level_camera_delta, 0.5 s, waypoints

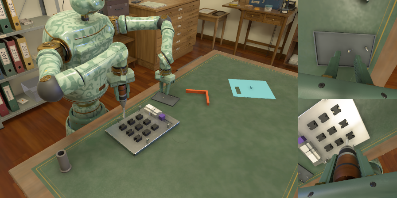R -123 572 856, 1 100 -1, -88 0 -47, 38. L 85 721 1126, -1 100 -1, -74 0 67, 30. Base. Camera 775, 0 57 82, 100 1 0

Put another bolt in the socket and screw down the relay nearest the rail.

R500499500500501500490 L500487499500500500500 B500500500
